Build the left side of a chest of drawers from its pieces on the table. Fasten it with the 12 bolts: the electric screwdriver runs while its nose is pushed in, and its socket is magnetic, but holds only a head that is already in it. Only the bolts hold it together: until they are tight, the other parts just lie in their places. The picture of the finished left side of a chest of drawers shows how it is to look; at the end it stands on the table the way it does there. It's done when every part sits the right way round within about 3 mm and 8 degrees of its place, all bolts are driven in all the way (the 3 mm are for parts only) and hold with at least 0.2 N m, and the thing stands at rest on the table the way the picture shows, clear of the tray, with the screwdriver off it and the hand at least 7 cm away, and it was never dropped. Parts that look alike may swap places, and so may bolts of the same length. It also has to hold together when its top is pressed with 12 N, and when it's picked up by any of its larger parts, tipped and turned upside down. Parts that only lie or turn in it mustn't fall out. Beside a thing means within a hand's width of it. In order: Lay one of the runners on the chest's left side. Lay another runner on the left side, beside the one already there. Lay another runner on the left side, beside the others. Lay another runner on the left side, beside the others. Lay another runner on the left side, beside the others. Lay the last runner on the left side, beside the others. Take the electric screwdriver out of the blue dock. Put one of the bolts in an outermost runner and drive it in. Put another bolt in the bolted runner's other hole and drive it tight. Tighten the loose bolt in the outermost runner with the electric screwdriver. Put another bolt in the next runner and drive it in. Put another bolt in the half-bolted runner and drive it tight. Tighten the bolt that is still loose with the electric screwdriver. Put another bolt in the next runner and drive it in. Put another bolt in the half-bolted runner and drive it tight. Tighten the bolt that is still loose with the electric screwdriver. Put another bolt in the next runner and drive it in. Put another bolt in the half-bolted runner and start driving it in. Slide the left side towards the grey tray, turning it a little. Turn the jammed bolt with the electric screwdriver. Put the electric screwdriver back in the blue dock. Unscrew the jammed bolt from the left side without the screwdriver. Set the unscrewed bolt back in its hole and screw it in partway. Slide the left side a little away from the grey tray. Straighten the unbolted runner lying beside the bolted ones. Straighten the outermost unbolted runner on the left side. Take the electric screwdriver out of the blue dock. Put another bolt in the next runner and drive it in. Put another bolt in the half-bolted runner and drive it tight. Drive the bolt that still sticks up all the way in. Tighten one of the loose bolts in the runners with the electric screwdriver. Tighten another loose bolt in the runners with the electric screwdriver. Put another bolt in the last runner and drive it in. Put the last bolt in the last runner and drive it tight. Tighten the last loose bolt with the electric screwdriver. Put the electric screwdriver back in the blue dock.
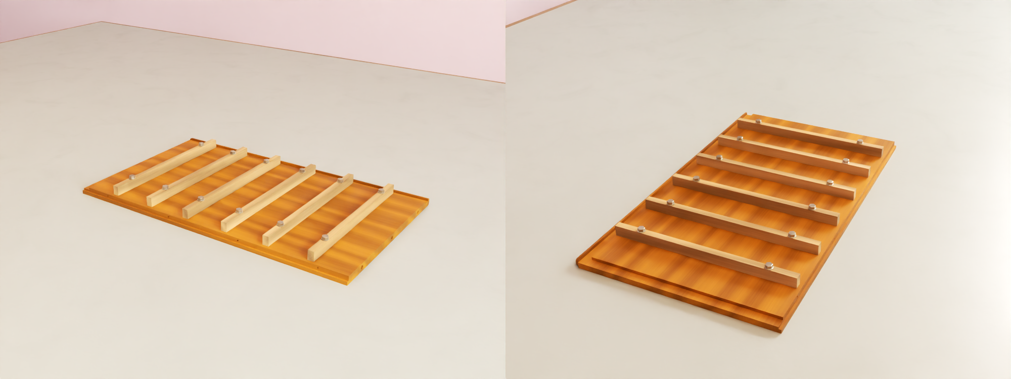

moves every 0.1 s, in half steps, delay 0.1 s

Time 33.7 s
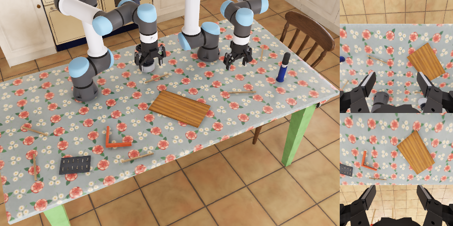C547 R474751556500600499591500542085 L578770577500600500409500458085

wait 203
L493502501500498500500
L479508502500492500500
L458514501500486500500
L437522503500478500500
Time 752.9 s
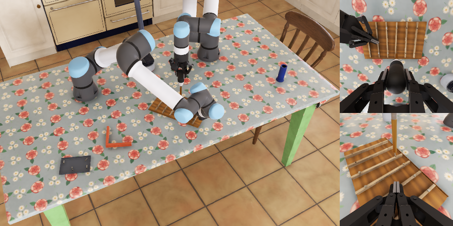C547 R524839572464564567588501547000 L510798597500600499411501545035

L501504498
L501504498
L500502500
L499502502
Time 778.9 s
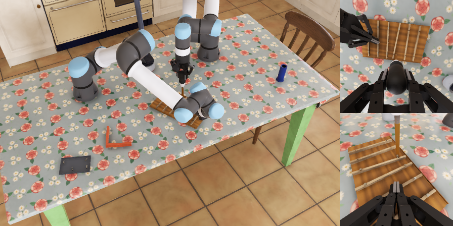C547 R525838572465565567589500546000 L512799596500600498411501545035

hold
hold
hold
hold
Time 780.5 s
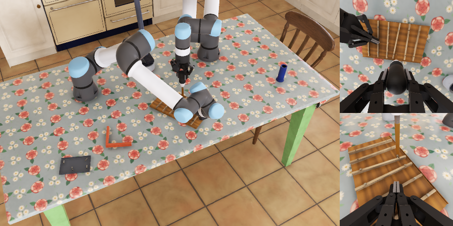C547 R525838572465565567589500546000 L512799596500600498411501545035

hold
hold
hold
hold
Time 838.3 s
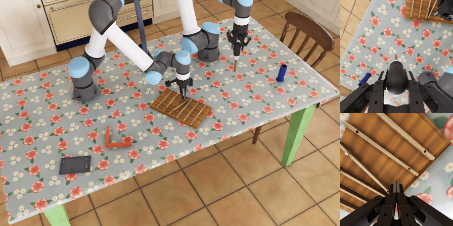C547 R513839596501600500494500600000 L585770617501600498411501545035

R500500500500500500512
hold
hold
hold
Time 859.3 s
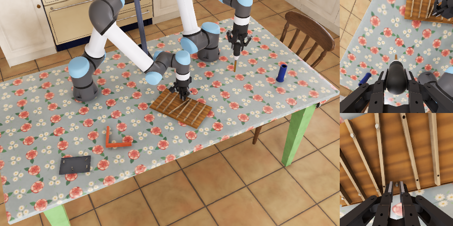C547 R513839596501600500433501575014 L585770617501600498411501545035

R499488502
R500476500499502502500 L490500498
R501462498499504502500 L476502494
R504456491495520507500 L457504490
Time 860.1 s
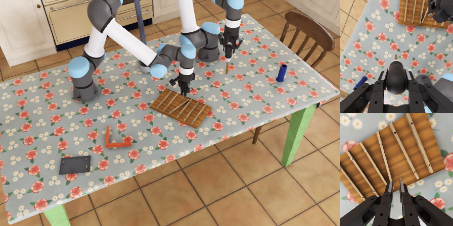C547 R514829592490599495456501590014 L572772614500600498411501546035

R513498466493562530486 L417508479497502501500
R514500469496560529500 L417508479497504503500
R513500471501560529500 L416508478
R513500471505562528500 L416510478498504504500
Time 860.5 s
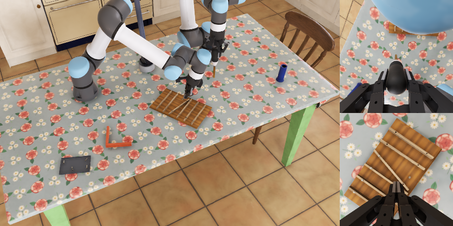C547 R517828585468595500501501600000 L554774610500600497413502548035

R514500473509562528500 L416510478
R514500473512560527500 L417512479498504504500
R515500472515562526500 L420516478
R516502470518562523500 L424526475498502504500
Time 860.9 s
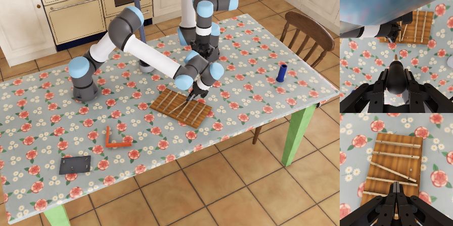C547 R520827579454586523546501589000 L535777605499600497414501551035

R516506470522562520500 L429538473498504504500
R517516472522560519500 L438550473
R514528478524558515500 L446558474
R508534486520544509500 L461558480499502502500
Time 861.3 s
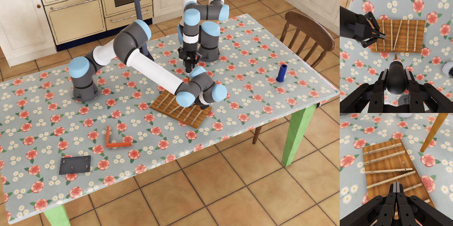C547 R523829573459573554581501559000 L519786599498600497415500553035

R504534491513528506500 L476554490
R503528499506514501500 L489542495
R500520500503504499500 L497530497
R499512502 L501516498
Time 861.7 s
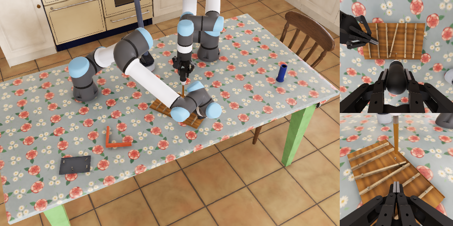C547 R525836571470565570592500539000 L513797597498600497415500553035

hold
hold
L500498500
hold
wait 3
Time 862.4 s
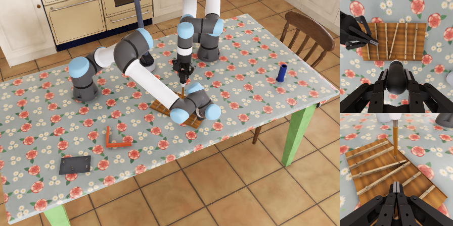C547 R525837571470565570592500539000 L513800596497600496415500553035

R501506498
R501512498
R500514500
R499514502
R499516502
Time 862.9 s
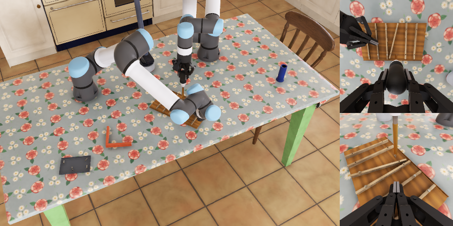C547 R525838571470565570592500539000 L513800596497600496415500553035

hold
R499514502
hold
hold
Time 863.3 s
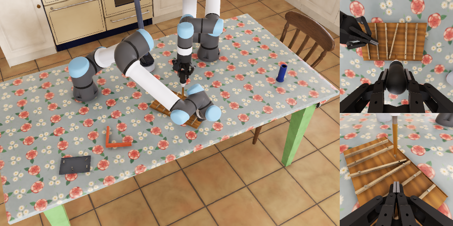C547 R525838571470564570592500539000 L513800596497600496415500553035

hold
hold
hold
hold
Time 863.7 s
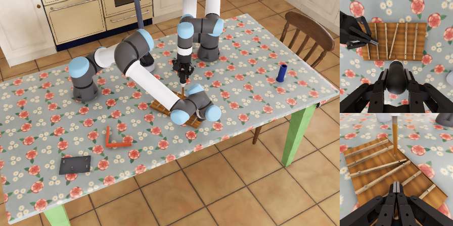C547 R525838571470564570592500539000 L513800596497600496415500553035

hold
hold
hold
hold
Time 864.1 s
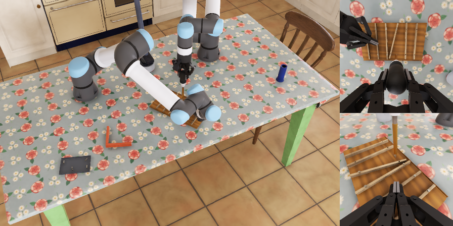C547 R525838571470564570592500539000 L513800596497600496415500553035

hold
hold
hold
hold
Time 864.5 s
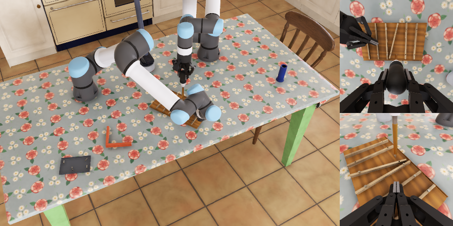C547 R525838571470564570592500539000 L513800596497600496415500553035

hold
hold
hold
hold
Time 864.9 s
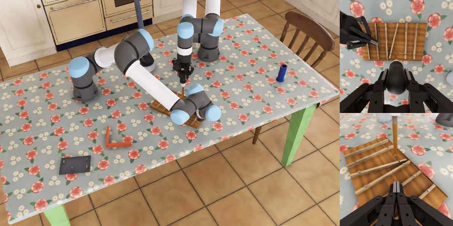C547 R525838571470565570592500539000 L513800596497600496415500553035

hold
hold
hold
hold
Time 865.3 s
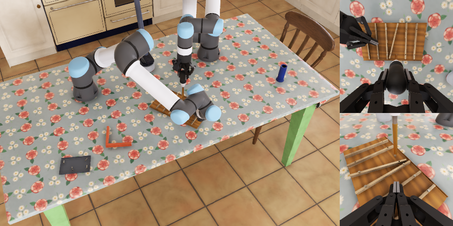C547 R525838571470564570592500539000 L513800596497600496415500553035

hold
hold
hold
hold
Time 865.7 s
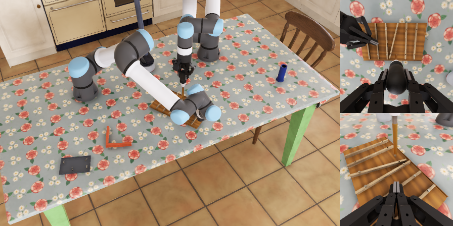C547 R525838571470564570592500539000 L513800596497600496415500553035

hold
hold
hold
hold
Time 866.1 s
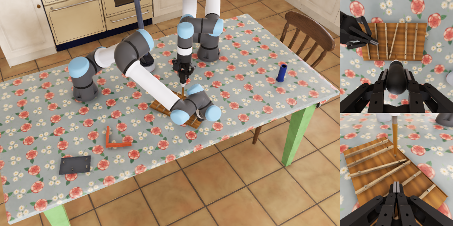C547 R525838571470564570592500539000 L513800596497600496415500553035

hold
hold
hold
hold
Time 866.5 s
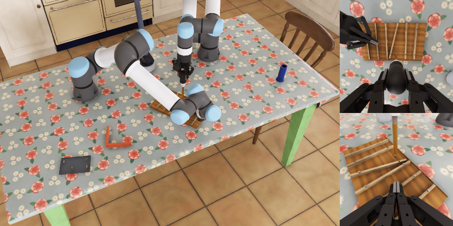C547 R525838571470564570592500539000 L513800596497600496415500553035

hold
hold
hold
hold
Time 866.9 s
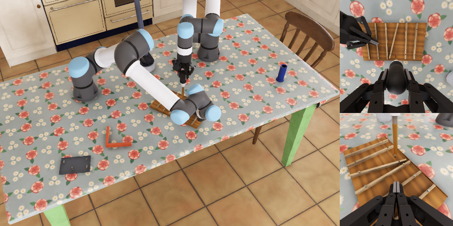C547 R525838571470564570592500539000 L513800596497600496415500553035

hold
hold
hold
hold
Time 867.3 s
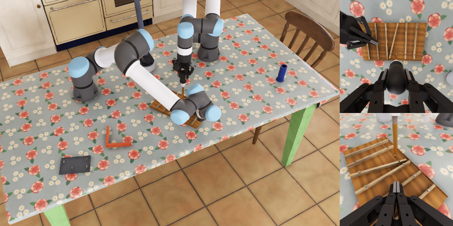C547 R525838571470564570592500539000 L513800596497600496415500553035

hold
hold
hold
hold
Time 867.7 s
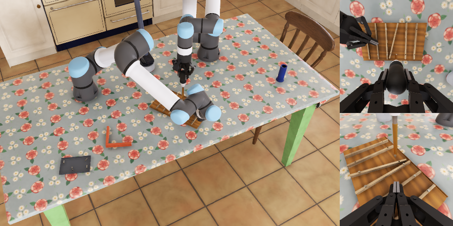C547 R525838571470564570592500539000 L513800596497600496415500553035

hold
hold
hold
hold
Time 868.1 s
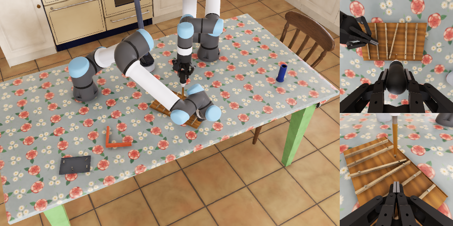C547 R525838571470564570592500539000 L513800596497600496415500553035

hold
hold
hold
hold
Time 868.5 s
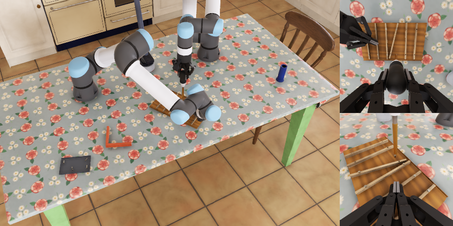C547 R525838571470565570592500539000 L513800596497600496415500553035

hold
hold
hold
hold
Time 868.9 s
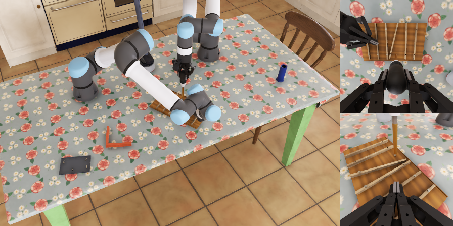C547 R525838571470564570592500539000 L513800596497600496415500553035

hold
hold
hold
hold
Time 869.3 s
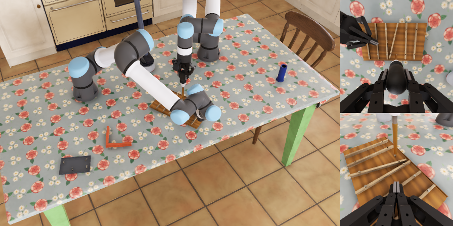C547 R525838571470564570592500539000 L513800596497600496415500553035

hold
hold
hold
hold
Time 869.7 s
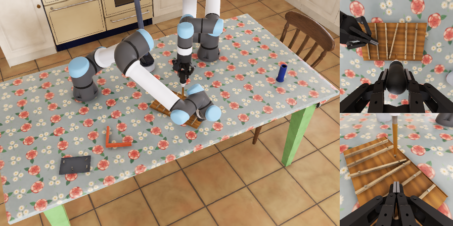C547 R525838571470564570592500539000 L513800596497600496415500553035

hold
hold
hold
hold
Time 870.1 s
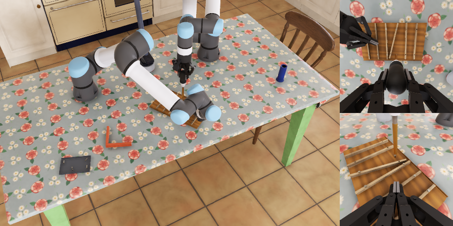C547 R525838571470564570592500539000 L513800596497600496415500553035

hold
hold
hold
hold
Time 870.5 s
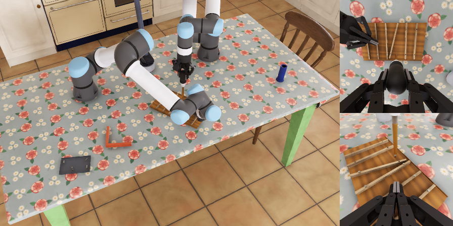C547 R525838571470564570592500539000 L513800596497600496415500553035

hold
hold
hold
hold
